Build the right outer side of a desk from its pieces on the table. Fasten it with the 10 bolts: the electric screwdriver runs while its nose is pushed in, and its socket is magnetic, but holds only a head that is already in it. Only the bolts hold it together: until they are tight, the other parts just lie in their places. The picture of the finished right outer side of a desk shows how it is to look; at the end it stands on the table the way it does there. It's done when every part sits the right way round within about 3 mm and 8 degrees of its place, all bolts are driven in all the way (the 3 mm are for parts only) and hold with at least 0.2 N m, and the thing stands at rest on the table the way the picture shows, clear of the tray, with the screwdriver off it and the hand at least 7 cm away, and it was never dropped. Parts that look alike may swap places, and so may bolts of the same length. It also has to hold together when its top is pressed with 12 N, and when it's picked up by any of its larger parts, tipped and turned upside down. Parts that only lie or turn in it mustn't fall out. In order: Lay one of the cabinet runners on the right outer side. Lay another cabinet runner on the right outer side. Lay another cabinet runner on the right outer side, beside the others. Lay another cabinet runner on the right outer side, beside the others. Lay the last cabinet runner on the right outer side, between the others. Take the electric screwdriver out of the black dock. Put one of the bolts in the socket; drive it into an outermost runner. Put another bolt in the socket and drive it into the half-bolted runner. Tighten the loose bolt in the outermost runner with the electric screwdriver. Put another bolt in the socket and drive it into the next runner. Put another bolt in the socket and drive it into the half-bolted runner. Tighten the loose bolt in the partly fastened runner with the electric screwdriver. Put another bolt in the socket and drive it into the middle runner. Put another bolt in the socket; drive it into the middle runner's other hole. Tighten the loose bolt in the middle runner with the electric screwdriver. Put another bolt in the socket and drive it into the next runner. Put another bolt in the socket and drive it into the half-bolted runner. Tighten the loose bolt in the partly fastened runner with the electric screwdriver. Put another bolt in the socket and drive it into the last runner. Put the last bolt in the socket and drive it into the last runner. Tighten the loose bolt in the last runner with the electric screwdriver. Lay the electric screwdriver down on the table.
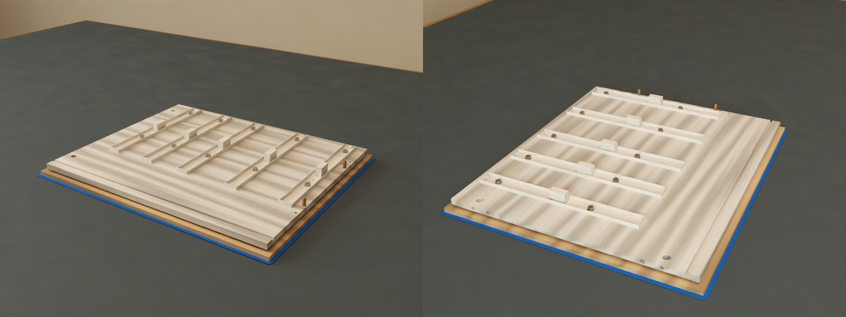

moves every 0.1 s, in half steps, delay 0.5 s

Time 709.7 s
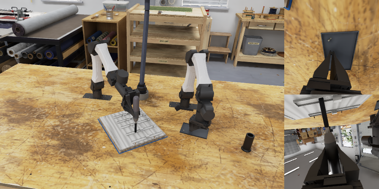C529 R500667489556529422581501558031 L573699498498600505555497584006

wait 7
L500498500
L501492502500500500503
L503486500
L506482498500500500495
L508482497
L507484495500502500500
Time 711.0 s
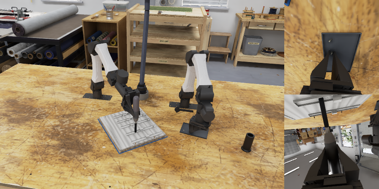C529 R500667489556529422581501558031 L573700498498600505552497585013

L505488497
L505494497
hold
hold
L503500500
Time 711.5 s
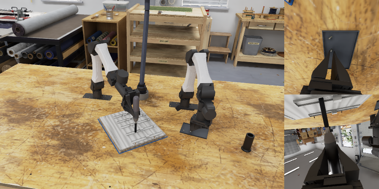C529 R500667489556529422581501558031 L574697498498600505552497585011

hold
hold
hold
hold
hold
hold
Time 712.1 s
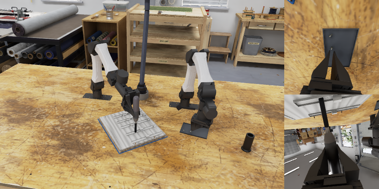C529 R500667489556529422581501558031 L575696497498600504553497585011

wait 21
L500502500
L500506500
L502512499
L502518499
L500522497
L500520497
L502514499
hold
L500504500
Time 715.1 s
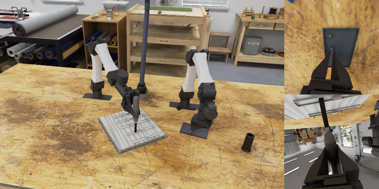C529 R500667489556529422581501558031 L575697497498600505553497585011

hold
hold
hold
hold
hold
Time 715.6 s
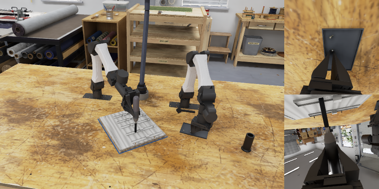C529 R500667489556529422581501558031 L575700496498600505553497585011

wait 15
L500502500500500500495
hold
hold
hold
hold
hold
hold
hold
hold
hold
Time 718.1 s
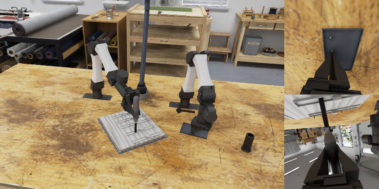C529 R500667489556529422581501558031 L575700496498600505553497585002

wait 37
R503484493494500495500
R505468489490500492500
R508456490487500492500
R508448490
R506440488
R508438490
R505444489
R505450489490500492500
R509450489490498490500 L503500500
R510446486491494487500 L501496502
R510442483487490482500 L497490500501500502500
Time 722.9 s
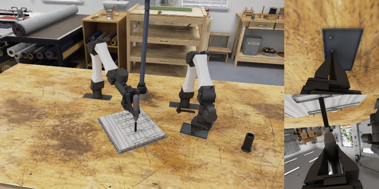C529 R500664488556528422581501558031 L575700496498600505553497585002

R511438480486484476500 L494480495501498504500
R511436478482478471500 L484474487500498510500
R512436475480474468500 L470472477497496517500
R512438475477472467500 L455472468497494527500
R512438475474468467500 L440470459498492536500
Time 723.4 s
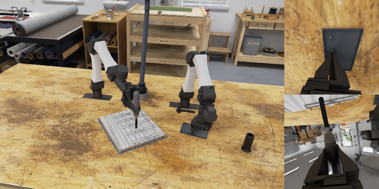C529 R500659488557528423580499559031 L575700496498600505553497585002

R511438478472466471500 L425470452498492543500
R511442478470466475500 L412474447502492548500
R510446479471468479500 L405476447504492551500
R508450480470466482500 L398476449505492553500
R509452481471468486500 L395474454507494551500
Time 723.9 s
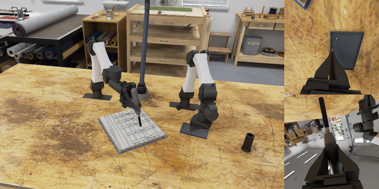C529 R501652484573513433568489572031 L570695493487599503551504586002

R510460483473470489500 L391472459508496550500
R510470486475476493500 L394470467512496548500
R509478489479482495500 L400470475513498542500
R506482491482488495500 L414470482512500535500
R505482494485492496500 L430474488509500528500
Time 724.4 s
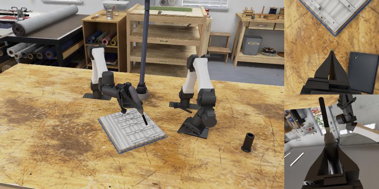C529 R504645480588491454545489589031 L550688481451587502540520589002

R505484497 L449478494505500518500
L471482496504500509500
L484486499
L494492499501500502500
L499496498
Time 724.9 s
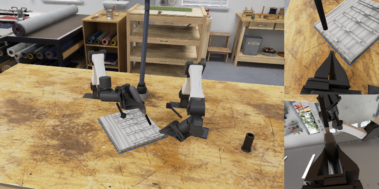C529 R506643477595484473527498596031 L527682473423564507530525592002

hold
hold
hold
hold
hold
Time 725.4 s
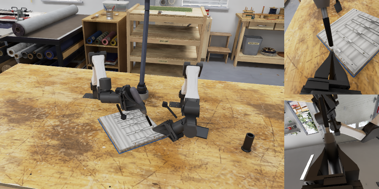C529 R507644476596484475525499597031 L520678473419557509528525593002

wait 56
L497492502500498497500
L493486505499496491500
R499480498 L493482505
R499482498 L493482505
R499484498491500497500 L494486502500500500500
R497486500493500497500 L494490499501500502500
R500488500
R501490502494500499500 L497494495
R498492501496500498500 L497494495
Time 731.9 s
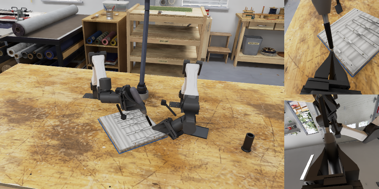C529 R507644476596484475525499597031 L519676473420560508527525593002

R500494503497498500500 L497492495
hold
R501492504 L495494496
R501494504499498498500 L496496498507496503500
R500496503 L497496500519490499500
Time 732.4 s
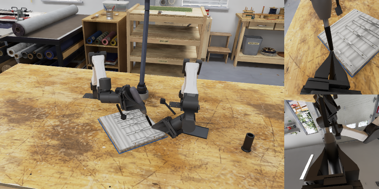C529 R507644477596484476525499597031 L518675473421561508528524593002

L498494501528486498500
R501492502497500500500 L498494501532486497500
L497492502533486499500
R498490501496500498500 L497492502533486499500
R499490498500510497500 L497492502526490499500
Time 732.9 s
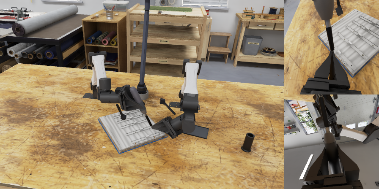C529 R507644477596484476524499597031 L518675473421561508527523594003

R500486497505526497500 L497492502
R498486494511536495500 L496492501505498504500
R498486494513540494500
R498484494513540494500
R497482495514540492500
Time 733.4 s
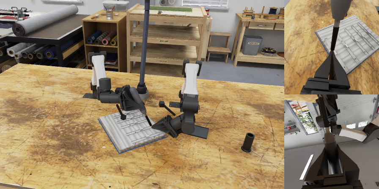C529 R507644477596484476525499597031 L518675473423562515517498598003

R497480495513540491500
R498480497513540491500
R498480497513540491500
R498478497511538492500
R499478496513538491500
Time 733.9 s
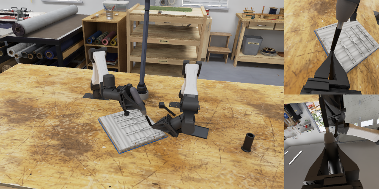C529 R507644476586487451548487587031 L518675474423562517515492599002

R499478496513538491500
R499478496513538491500
R498478497513538491500
R498480497513538491500
R499482496513538491500
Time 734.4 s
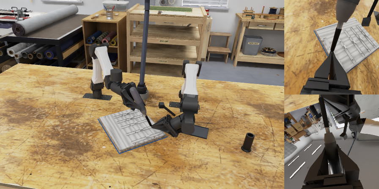C529 R506644475565494424572473564031 L518675474423562517515492599002

R500478497503520493500 L497492500
R503476498488490496500 L496490498
R507476500477468499500
R508478501473460499500
R507480503474460501500
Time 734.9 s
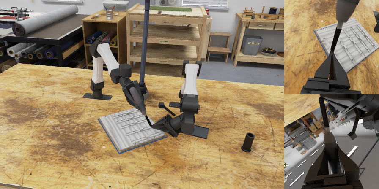C529 R505645474538507408586462533031 L518675474423562517515492599002

R504480502474460501500
R504474502477474499500 L497494500
R504464502485492493500 L500500500501500502500
R500456497489504491500 L501504502500500497500
R499450496486506490500 L504510502
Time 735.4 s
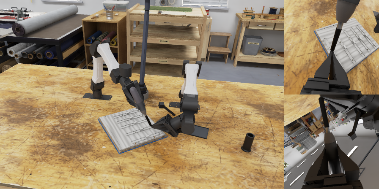C529 R505645474543504410585464539031 L518674474423562517515492599002

R499448496483504490500 L507512500499498496500
hold
hold
hold
hold
